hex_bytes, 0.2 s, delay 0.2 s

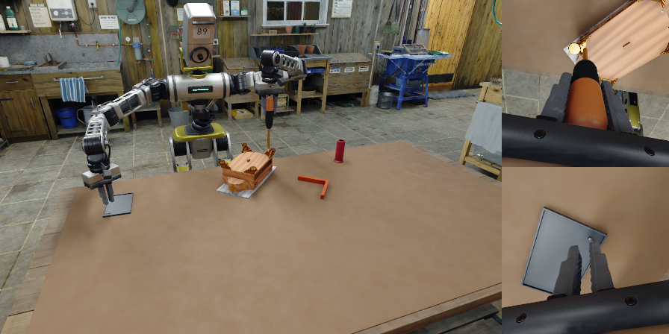R -510 584 943, 2 100 0, -61 1 -80, 12. L 75 354 1265, 0 100 0, -96 0 -28, 33. Base. Camera 1407, 0 44 90, 100 0 0

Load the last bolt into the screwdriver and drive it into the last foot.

7FB8048018027F67FFE4E800800800800800800FEF800800800
